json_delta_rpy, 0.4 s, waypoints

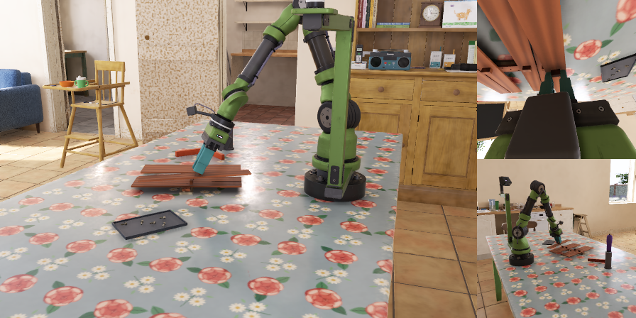R 352 143 73, 39 25 -89, -54 84 1, 17. Camera -163 1224 426, 33 -90 -27, -94 -35 0

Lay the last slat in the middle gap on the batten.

{"arm": {"position": {"x": 53.7, "y": -74.6, "z": -1.6}, "rotation": {"roll": -0.2, "pitch": -0.2, "yaw": -9.4}, "grip": 0.00}}
